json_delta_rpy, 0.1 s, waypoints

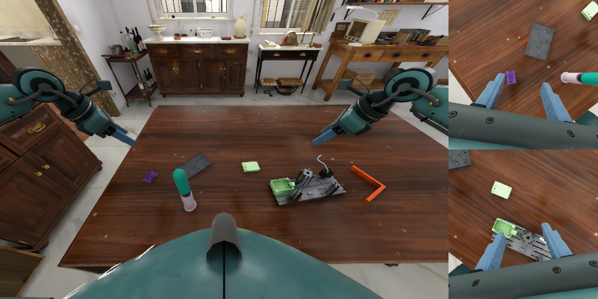R 481 -315 260, 30 30 -91, 71 -70 0, 60. L 480 314 259, 29 -29 -91, -71 -70 0, 60. Base. Head 0 45. Camera 111 0 570, 71 0 -71, 0 -100 0

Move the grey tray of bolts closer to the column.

{"right": {"position": {"x": 0.2, "y": 1.1, "z": -0.4}, "rotation": {"roll": -0.1, "pitch": 0.3, "yaw": -0.2}}, "left": {"position": {"x": 0.3, "y": 0.3, "z": -0.5}}, "base": {"forward": 0.0, "left": 81.1, "turn_left": 0.0}, "head": {"pan": 0.2, "tilt": -0.2}}
